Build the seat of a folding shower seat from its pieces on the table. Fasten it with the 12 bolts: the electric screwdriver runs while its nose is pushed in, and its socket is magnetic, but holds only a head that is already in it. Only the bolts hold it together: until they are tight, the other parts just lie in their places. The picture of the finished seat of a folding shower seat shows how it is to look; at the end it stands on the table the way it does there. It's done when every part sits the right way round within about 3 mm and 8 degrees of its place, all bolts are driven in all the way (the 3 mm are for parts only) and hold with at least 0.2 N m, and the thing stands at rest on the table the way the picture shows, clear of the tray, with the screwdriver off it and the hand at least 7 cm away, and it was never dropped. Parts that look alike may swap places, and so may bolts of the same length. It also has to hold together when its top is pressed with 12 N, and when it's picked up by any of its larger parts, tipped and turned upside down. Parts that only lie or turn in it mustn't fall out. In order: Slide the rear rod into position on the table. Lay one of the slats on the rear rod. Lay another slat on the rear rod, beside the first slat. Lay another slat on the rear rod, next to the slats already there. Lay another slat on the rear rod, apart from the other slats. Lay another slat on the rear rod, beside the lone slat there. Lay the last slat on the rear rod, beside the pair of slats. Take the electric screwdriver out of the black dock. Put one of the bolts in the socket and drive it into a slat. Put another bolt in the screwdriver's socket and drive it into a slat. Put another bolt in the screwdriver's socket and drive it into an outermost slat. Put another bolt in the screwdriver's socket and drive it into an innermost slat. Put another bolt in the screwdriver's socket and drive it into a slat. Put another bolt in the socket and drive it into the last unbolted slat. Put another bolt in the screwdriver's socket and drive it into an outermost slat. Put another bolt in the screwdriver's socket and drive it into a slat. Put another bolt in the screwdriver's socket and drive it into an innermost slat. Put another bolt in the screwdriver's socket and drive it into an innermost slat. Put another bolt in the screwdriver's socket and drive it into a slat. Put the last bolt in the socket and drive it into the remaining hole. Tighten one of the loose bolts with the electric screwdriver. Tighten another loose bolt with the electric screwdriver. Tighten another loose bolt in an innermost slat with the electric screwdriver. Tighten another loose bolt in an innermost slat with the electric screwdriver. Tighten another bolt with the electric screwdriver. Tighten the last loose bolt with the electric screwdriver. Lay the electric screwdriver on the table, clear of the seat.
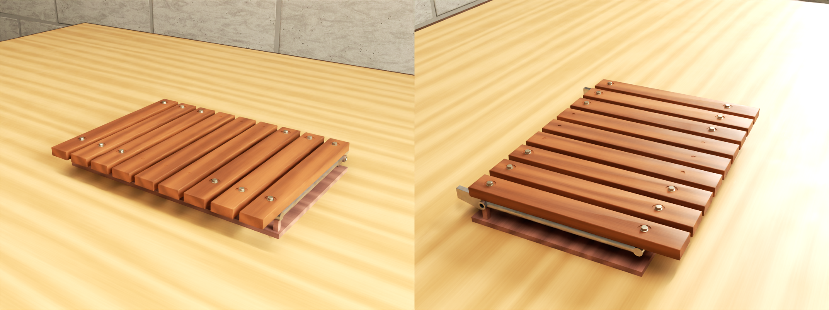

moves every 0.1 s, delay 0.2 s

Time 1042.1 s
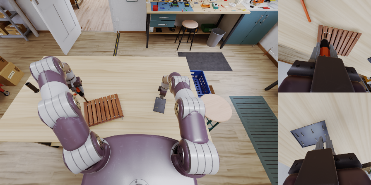C556 R551726387500600500535500594012e550619338 L391681371501600499595500531031e417580324

R512517495
R509514496
R504510497501500499514
R501508499
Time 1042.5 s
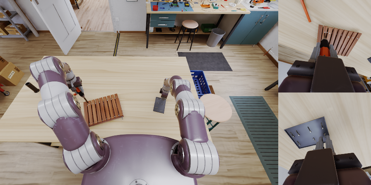C556 R555732385499600499535501594007e552624337 L391681371501600499595500531031e417580324

R500506499500500500488
R500504499
R500504499
hold
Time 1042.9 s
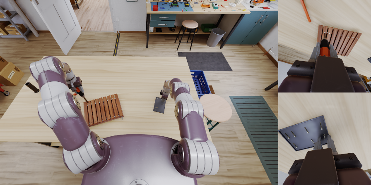C556 R556736385500600500535500594010e553629337 L391681371501600499595500531031e417580324

R500503498
hold
hold
hold
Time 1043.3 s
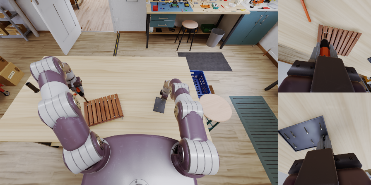C556 R555736386500600500535500594007e553630337 L391681371501600499595500531031e417580325

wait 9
R500502498
R500500498
R499495499
R498489500500500500505
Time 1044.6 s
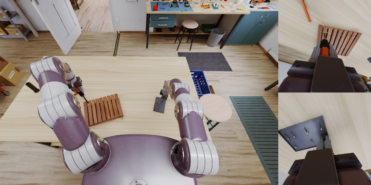C556 R555736386500600500535500594007e553629337 L391681371501600499595500531031e417580324

R496482501
R494477500
R494478501
R494483502
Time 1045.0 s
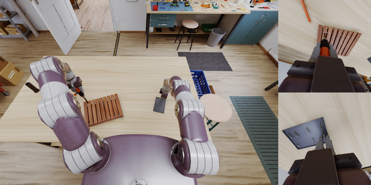C556 R553729386500600500535500594012e551621338 L391681371501600499595500531031e417580324

R495489501
R496495500
hold
hold
